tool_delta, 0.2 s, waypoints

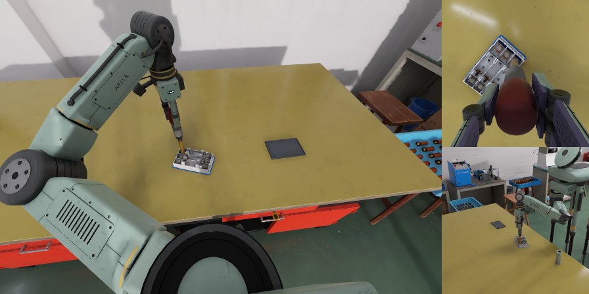R -152 380 435, -2 100 0, -48 -1 88, 36. Base. Camera 585, 0 77 63, 100 0 0

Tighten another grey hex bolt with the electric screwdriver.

R500500493500500500464 B500500500
